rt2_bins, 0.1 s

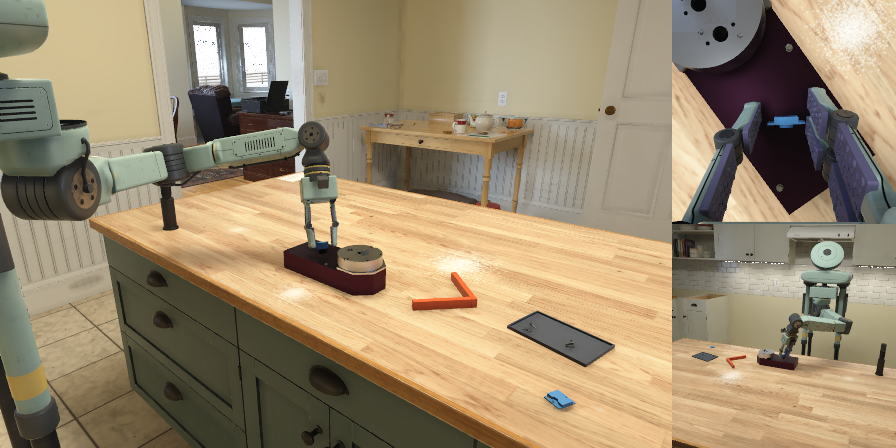R 724 -136 840, -22 -32 -92, -81 58 0, 40. Base. Camera 4 -860 1222, 69 65 -32, 68 -73 -1

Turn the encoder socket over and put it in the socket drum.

0 128 127 128 140 122 128 171 128 128 128
